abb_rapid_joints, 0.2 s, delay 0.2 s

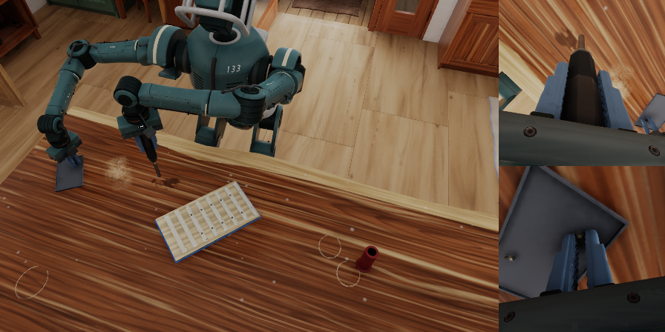R joints 64 79 -78 91 -95 77 112, 411 -488 15, 0 -1 -100, -99 17 0, 10. L joints 112 -5 -88 69 -69 97 116, 425 -101 272, 0 0 -100, 64 -77 0, 28. Torso joints 306. Base. Camera 978 407 1072, -57 -20 -80, -32 95 -1
T_ROB_R: MoveAbsJ [64.2,79.3,-77.6,91.3,-95.0,77.4,112.2], vmax, fine, tool0;
T_ROB_R: g_MoveTo 9.7;
T_ROB_L: MoveAbsJ [111.8,-5.2,-88.4,69.3,-69.3,97.5,115.7], vmax, fine, tool0;
T_ROB_L: g_MoveTo 28.4;
Set_torso [305.8];
Set_base [0.0,0.0,0.0];

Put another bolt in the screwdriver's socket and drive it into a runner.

T_ROB_R: MoveAbsJ [64.2,79.0,-77.6,91.5,-95.2,77.3,112.7], vmax, fine, tool0;
T_ROB_R: g_MoveTo 9.9;
T_ROB_L: MoveAbsJ [111.9,-5.2,-88.3,69.2,-69.3,97.5,115.7], vmax, fine, tool0;
T_ROB_L: g_MoveTo 0.0;
Set_base [0.0,-0.1,0.0];
